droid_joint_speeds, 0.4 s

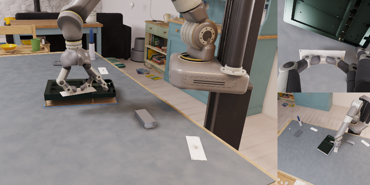R joints -25 29 -9 111 -8 50 144, 524 143 96, -5 -4 -100, -81 -58 6, 14, tips 0 -22 157, 30 104 172, 0 15 160, -30 104 172. Torso joints 705. Base. Camera 199 1090 490, 8 -92 -37, -99 -11 5

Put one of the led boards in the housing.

[0.27, 0.25, -0.16, -0.40, 0.11, 0.21, -0.01, 1.00, 0.000, 0.000, 0.000, 0.000, 0.000, 0.000, 0.000, 0.000, 0.000, 0.000, 0.000, 0.000, 0.000, 0.000, 0.000, 0.000]
